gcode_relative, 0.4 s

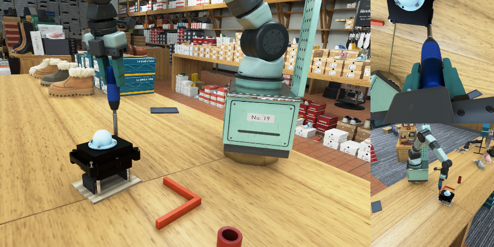R 398 222 269, -5 -21 -98, 97 -24 0, 34. Camera 81 870 389, 17 -93 -32, -98 -19 4

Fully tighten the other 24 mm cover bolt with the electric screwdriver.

G91 G1 X0.0 Y-0.2 Z-2.2 A0.0 B0.0 C0.0 S23.9
